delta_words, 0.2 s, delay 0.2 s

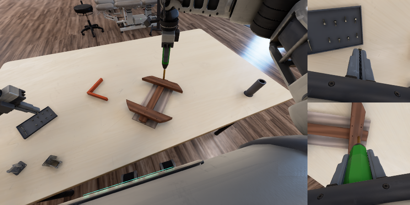R 57 304 480, 0 100 0, 7 0 100, 33. L -524 415 249, 20 97 17, 79 -26 56, 2. Base. Head -15 55. Camera 499, 0 82 57, 100 0 0

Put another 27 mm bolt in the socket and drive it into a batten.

R down 6 tipaway 0 close 33 L right 101 up 13 away 27 tipaway 18 cw 20 tipright 10 close 2 B500500500 E500500
